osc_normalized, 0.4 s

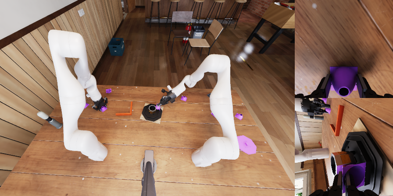R 433 -73 78, -50 76 -41, 23 -34 -91, 4. L 415 420 23, 0 0 -100, 78 -62 0, 46. Camera -85 4 819, 62 3 -79, 5 -100 0

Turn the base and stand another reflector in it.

[0.000, 0.000, 0.000, 0.000, 0.000, 0.000, 0.63, 0.000, 0.000, 0.000, 0.000, 0.000, 0.000, 0.05]
